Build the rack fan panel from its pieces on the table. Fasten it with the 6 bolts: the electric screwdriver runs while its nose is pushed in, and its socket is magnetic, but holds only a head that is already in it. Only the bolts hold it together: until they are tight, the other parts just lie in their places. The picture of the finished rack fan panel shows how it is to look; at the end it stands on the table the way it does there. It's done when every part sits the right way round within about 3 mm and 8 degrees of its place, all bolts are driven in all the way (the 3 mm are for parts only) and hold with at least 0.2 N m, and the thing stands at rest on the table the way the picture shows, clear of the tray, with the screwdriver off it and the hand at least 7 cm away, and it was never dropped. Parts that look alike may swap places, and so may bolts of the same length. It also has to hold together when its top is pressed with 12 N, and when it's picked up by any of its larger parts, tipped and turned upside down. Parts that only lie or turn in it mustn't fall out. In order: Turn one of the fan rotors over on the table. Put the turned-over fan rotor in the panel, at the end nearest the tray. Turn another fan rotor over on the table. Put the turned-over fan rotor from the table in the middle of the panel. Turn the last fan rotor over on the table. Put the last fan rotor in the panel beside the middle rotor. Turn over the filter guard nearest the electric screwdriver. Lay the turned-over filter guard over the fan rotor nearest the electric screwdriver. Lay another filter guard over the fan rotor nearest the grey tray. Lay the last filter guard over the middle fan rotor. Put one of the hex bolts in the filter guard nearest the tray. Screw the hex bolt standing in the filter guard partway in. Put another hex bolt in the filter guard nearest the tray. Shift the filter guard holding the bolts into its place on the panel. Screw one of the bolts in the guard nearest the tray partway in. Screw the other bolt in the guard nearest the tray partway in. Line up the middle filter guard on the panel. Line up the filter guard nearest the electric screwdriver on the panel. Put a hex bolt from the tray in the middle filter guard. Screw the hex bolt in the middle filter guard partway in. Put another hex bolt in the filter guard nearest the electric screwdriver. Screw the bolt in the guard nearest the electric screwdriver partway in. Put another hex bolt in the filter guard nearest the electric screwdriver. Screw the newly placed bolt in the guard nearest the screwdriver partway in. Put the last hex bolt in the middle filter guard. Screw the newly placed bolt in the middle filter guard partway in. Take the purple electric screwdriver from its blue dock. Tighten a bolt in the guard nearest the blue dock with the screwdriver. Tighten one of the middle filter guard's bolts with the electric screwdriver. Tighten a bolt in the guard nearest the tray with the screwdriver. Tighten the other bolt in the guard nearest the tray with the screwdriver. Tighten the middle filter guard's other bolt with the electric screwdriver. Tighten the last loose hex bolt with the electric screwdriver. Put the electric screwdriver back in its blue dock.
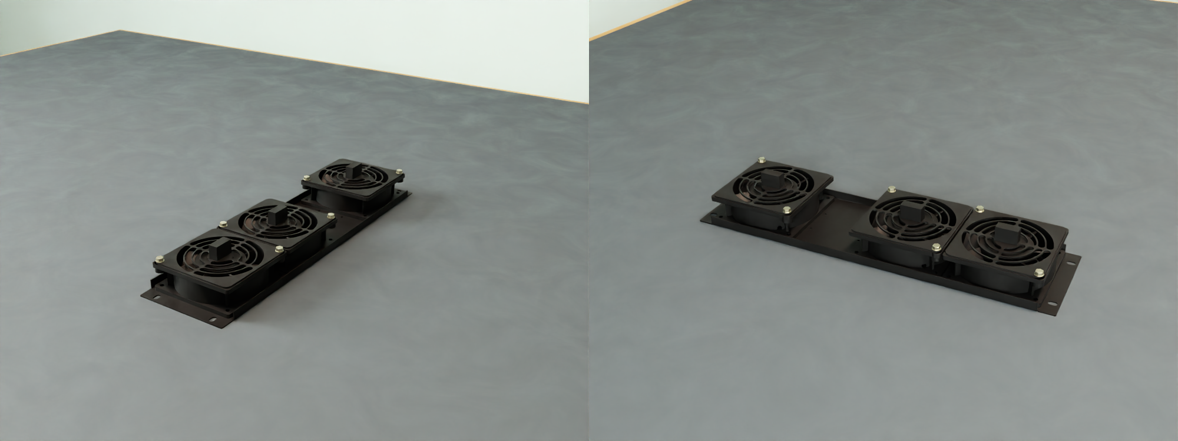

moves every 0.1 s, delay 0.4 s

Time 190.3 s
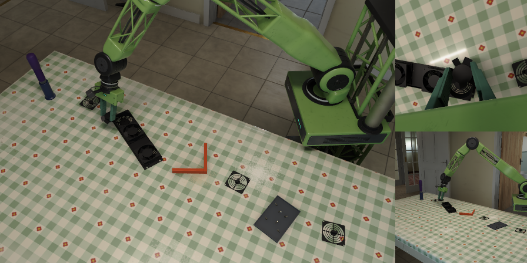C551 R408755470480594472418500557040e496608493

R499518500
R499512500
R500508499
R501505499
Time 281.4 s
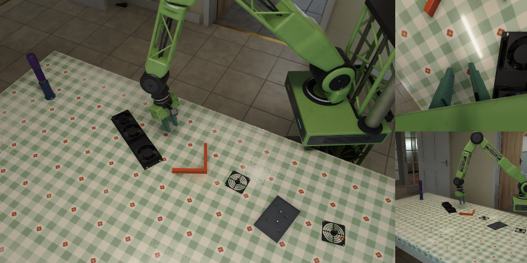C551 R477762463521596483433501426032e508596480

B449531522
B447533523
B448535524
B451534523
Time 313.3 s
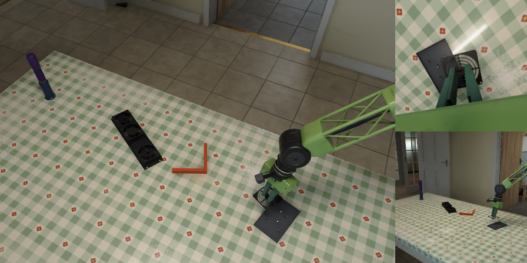C551 R558759383479596484441501581016e667634395

hold
B502499500
B506495500
B511490499
B518485498
B524479498
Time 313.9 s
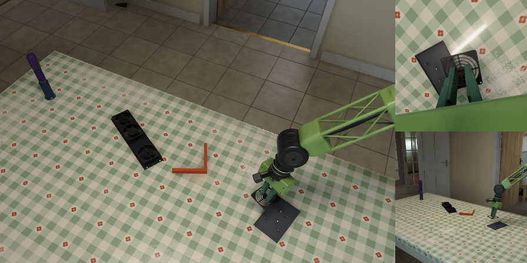C551 R557759383479596484442501581016e666635395

B529474498
B534471498
B538467498
R500500500 B542464497
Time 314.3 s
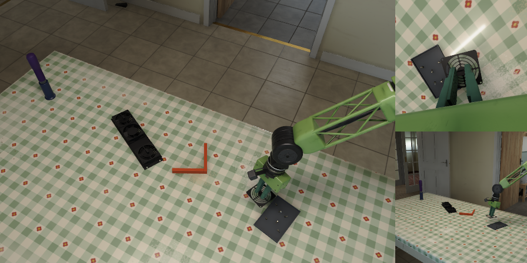C551 R553759386479596484442501581016e661635398

B546461496
B549458497
B552456497
B554455496
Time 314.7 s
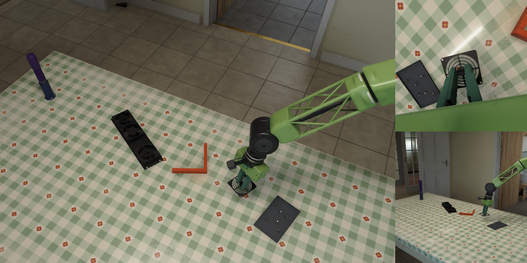C551 R535759397479596484442501582016e644635408

B555454496
B555453496
B555454496
B555455496
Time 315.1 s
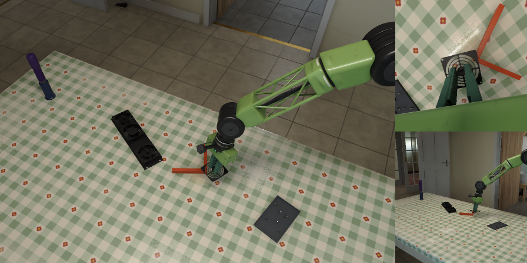C551 R511759412479596484443501582016e620635423

B553456497
B551458497
B549461497
B546464497
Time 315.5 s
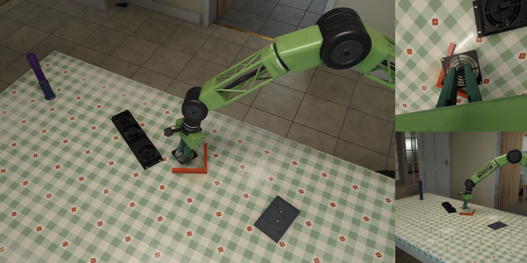C551 R483759431478596485444501583016e593635439

B541466497
B537470497
B533475498
B527478498
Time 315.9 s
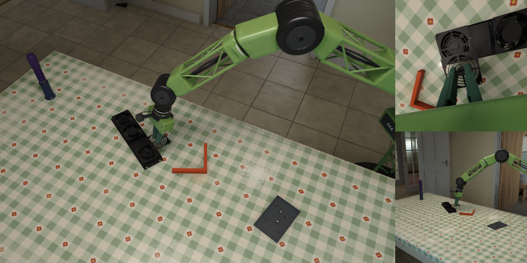C551 R457759446478596485445501584016e567635454

B521483499
B516488499
B509493500
hold
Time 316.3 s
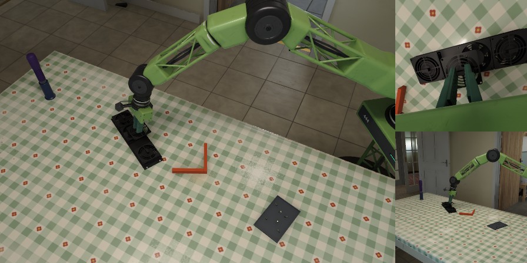C551 R439759458478596485446501584016e549635465

hold
hold
hold
hold
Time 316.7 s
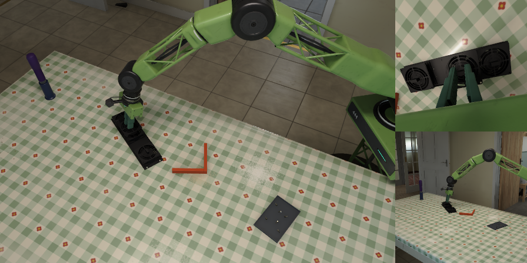C551 R431759463478596485446501584016e541635470

hold
hold
hold
hold
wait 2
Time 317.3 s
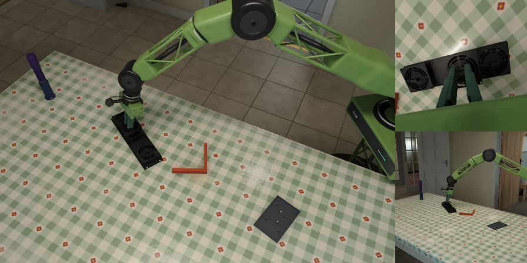C551 R431759463478596485446501584016e541635470

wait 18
R500501500
R502508499
R504516498
R503516499
R502511500
R501508500
R500508500
hold
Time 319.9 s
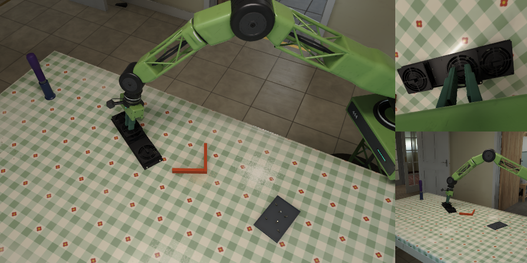C551 R432763463478596485446501584016e540636470

hold
hold
hold
hold
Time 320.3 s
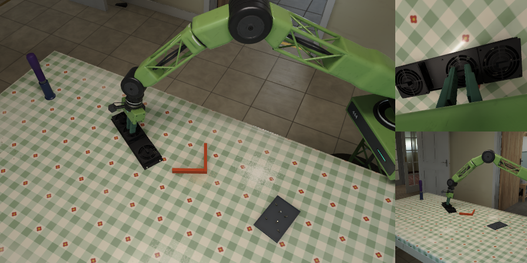C551 R432767463478596485446501584017e539638470

R500502500501501500515
R500502500501501500507
hold
hold
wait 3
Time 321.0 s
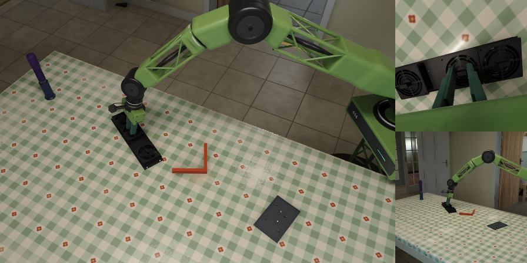C551 R432767463478597486447500585025e539638469

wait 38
R500496500
R500487500
R505481497500498500500
R514481491500494500500
R524485483500490499500
R534487476499486498500
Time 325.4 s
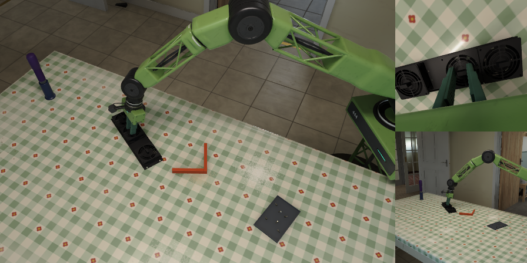C551 R432767463478597486447500585024e539638469

R541489472499484498505
R544490472499483498500
R545491472499482498496
R545492473499482498500
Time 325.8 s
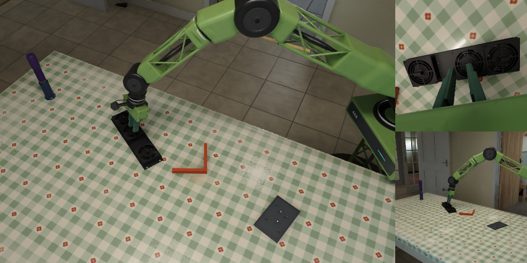C551 R438759459479597484440500580024e543630467

R545493472499482498500
R545495471499482498500
R545498471499482498500
R545499471498482498500
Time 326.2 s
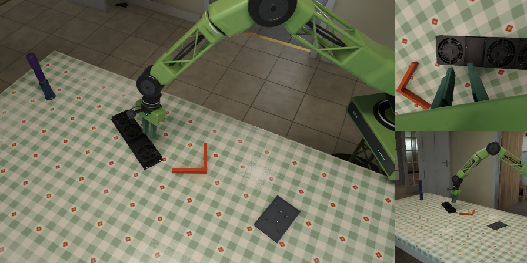C551 R456755447486597479422503563025e551618462

R545499470498482499500
R545500470498482499500
R546500469497481499500
R546502471497481499500
